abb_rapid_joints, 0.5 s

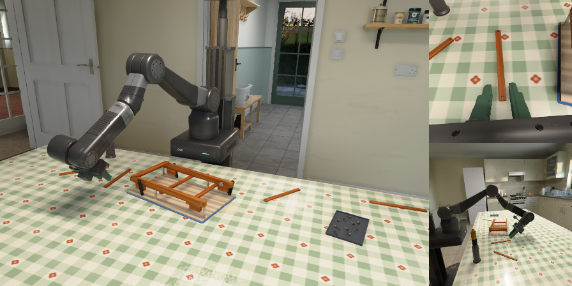R joints 8 75 46 -9 105 -11, 579 -169 43, -72 -5 -69, -7 100 0, 24. Torso joints 432. Base. Camera 1382 530 504, -89 -32 -31, -35 94 3
MoveAbsJ [7.8,74.6,45.6,-8.9,104.9,-10.8], vmax, fine, tool0;
g_MoveTo 24.2;
Set_torso [432.3];
Set_base [0.0,0.0,0.0];

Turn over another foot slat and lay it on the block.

MoveAbsJ [7.5,79.4,41.5,-9.4,108.1,-10.5], vmax, fine, tool0;
g_MoveTo 23.5;
